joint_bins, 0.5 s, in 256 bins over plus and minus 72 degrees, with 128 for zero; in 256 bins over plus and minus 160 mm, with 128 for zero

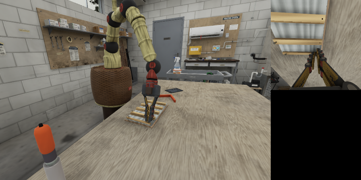R joints 33 30 47 74 -45 23 98, 526 -414 803, 2 -35 -94, 100 0 2, 6. Torso joints 268. Base. Camera 716 -967 1141, -41 86 -29, 91 42 -3

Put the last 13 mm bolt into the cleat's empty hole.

128 129 128 128 128 128 128 26 128 128 128 128
